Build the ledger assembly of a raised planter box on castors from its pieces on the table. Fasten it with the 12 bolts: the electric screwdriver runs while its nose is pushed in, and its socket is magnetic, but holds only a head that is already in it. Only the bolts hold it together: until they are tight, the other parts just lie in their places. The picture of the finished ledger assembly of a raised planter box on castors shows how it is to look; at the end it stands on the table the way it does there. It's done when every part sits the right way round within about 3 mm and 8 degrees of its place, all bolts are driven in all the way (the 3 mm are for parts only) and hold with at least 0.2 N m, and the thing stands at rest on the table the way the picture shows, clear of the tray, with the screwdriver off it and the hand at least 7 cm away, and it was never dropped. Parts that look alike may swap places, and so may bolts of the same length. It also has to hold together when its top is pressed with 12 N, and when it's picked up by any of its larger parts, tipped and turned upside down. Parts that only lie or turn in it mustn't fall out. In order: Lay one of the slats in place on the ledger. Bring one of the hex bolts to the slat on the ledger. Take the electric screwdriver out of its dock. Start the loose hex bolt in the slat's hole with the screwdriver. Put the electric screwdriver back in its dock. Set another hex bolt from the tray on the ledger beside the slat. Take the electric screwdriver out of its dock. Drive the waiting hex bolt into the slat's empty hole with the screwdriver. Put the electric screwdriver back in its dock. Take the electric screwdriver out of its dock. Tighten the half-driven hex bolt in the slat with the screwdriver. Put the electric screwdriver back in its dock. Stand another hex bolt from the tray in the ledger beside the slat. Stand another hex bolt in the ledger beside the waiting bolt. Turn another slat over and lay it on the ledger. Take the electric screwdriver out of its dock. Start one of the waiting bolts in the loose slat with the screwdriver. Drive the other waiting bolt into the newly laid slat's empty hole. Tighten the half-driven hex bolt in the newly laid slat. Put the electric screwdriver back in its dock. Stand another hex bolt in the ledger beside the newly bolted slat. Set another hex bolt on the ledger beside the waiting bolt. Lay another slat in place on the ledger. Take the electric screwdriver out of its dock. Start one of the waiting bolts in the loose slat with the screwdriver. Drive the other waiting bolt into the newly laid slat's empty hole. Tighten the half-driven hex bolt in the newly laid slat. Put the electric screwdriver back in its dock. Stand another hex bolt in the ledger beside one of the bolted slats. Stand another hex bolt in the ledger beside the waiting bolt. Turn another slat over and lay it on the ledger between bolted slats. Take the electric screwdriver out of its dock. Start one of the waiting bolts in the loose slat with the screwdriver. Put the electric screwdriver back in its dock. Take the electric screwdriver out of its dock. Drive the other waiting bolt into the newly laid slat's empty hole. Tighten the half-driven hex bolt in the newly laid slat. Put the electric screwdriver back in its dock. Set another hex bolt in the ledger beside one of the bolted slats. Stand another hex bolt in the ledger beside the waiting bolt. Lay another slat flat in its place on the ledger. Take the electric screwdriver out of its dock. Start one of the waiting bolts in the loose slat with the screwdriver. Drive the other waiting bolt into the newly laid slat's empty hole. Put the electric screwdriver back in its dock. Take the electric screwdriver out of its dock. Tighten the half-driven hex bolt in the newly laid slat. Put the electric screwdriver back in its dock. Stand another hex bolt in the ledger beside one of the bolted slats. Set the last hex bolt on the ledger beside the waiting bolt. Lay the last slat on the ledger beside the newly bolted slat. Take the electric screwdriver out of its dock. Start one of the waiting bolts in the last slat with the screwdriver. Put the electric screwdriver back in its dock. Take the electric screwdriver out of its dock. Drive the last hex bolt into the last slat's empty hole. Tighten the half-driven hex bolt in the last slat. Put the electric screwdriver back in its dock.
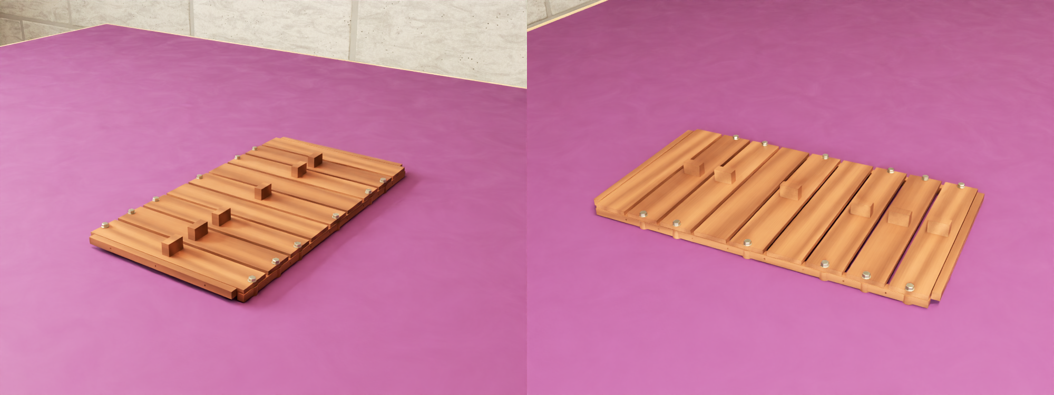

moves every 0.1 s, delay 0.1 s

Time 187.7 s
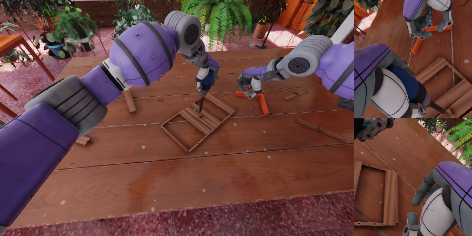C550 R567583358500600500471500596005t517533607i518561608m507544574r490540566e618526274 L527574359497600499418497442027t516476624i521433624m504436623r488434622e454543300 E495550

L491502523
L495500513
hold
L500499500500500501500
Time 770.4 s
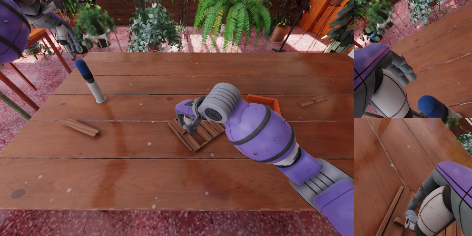C550 R510599332500600503442498581000t517540616i515561626m506544574r490540566e584578274 L408555383500600500526500403058t515490624i521417625m504416625r488416621e410535291 E500550

Rt500497489i500497499
Rt500498496i500496499
Rt500499497
Ri500498500
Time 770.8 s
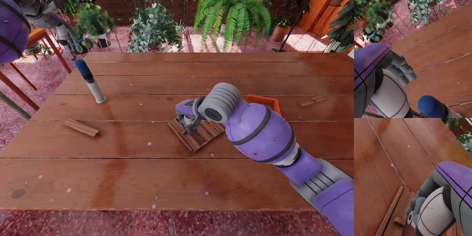C550 R510599332500600503442498581000t521545584i517550625m506544575r490540566e584578274 L408555383500600500526500403058t515490624i521417625m504416625r488416621e410535291 E500550

hold
hold
R500497500
R501491500
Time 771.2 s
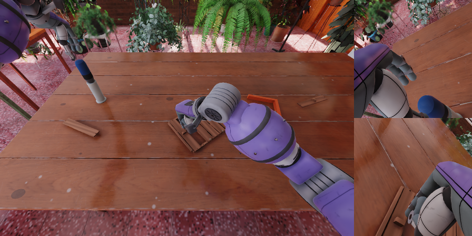C550 R510599332500600503442498581000t521544581i517547624m506544575r490540566e584578274 L408555383500600500526500403058t515490624i521417625m504416625r488416621e410535291 E500550

R502488501501500501500
R505494502502501502500
R508500502503501502500
R509502502503501502500
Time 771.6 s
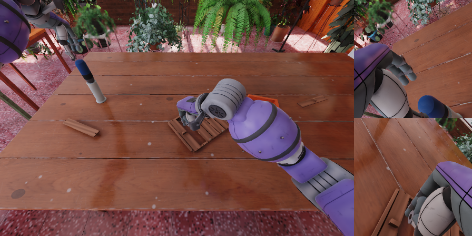C550 R511595332499600505442495582000t521544581i517547624m506544575r490540566e585577275 L408555383500600500526500403058t515490624i521417625m504416625r488416621e410535291 E500550

R508502503503501502500
R508502503503500502500
R508502504503500502500
R509502504503501502500
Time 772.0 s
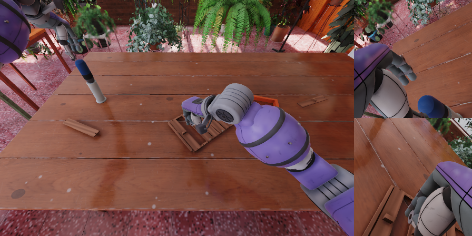C550 R514596334496599509443490582000t521544581i517547624m506544575r490540566e588577271 L408555383500600500526500403058t515490624i521417625m504416625r488416621e410535291 E500550

R509502503503501502500
R509502503504501502500
R510503505504501503500
R514504507506501504500
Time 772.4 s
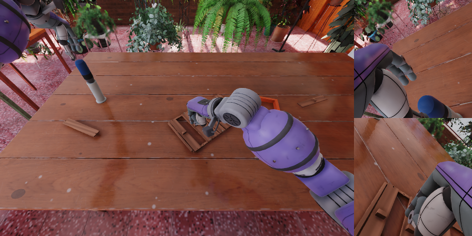C550 R518597335493599514444484582000t521544581i517547624m506544575r490540566e592578267 L408555383500600500526500403058t515490624i521417625m504416625r488416621e410535291 E500550

R521505509509501506500
R529507511512502509500
R534509513514503510500
R537510515515503510500e523494467
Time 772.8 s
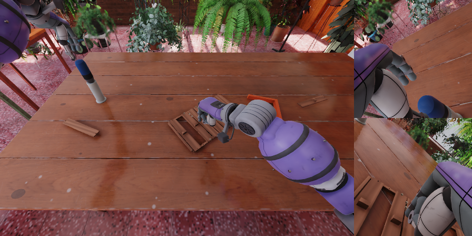C550 R528599340483594528449467579000t521544581i517547624m506544575r490540566e599578258 L408555383500600500526500403058t515490624i521417625m504416625r488416621e410535291 E500550

R533509514514503509500
R527507511511503508500
R516505506507502505500
R508503503504501502500
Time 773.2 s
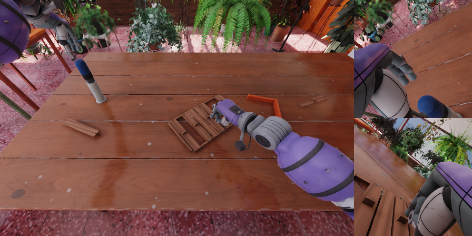C550 R540602346473585545457448574000t521544581i517547624m506544575r490540566e607576247 L408555383500600500526500403058t515490624i521417625m504416625r488416621e410535291 E500550

R502501501
hold
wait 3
R500502500
R500504500
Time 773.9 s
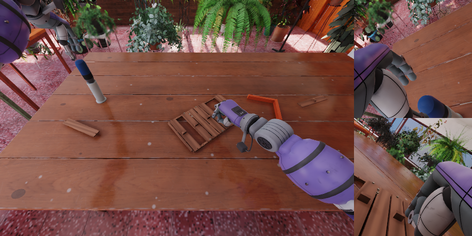C550 R541603347473584547458446573000t521544581i517547624m506544575r490540566e607576245 L408555383500600500526500403058t515490624i521417625m504416625r488416621e410535291 E500550

R500506500
R500506500
R500506500
R500505499
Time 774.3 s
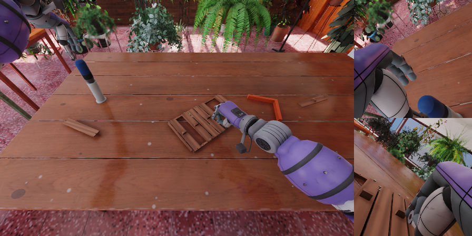C550 R541605347473584547458446573000t521544581i517547624m506544575r490540566e607576245 L408555383500600500526500403058t515490624i521417625m504416625r488416621e410535291 E500550

R500505499
R500505500
R500505500
R500505500
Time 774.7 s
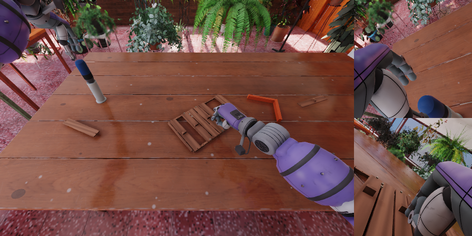C550 R541607346473584547458446573000t521544581i517547624m506544575r490540566e606577245 L408555383500600500526500403058t515490624i521417625m504416625r488416621e410535291 E500550

R500505500
R499505500
R499506501
R500506501
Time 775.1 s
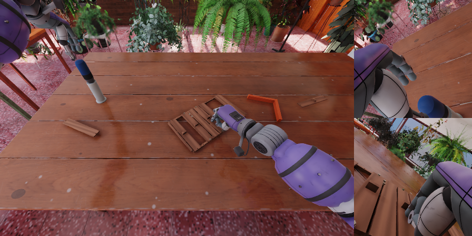C550 R541609346473584547458446573000t521544581i517547624m506544575r490540566e606578245 L408555383500600500526500403058t515490624i521417625m504416625r488416621e410535291 E500550

R500500500
hold
hold
hold
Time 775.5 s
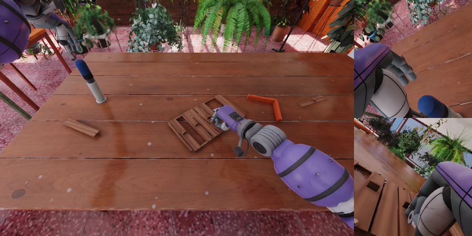C550 R541609347473584547458446573000t521544581i517547624m506544575r490540566e605578245 L408555383500600500526500403058t515490624i521417625m504416625r488416621e410535291 E500550

Ri500502501
hold
hold
R500499500
R501497500
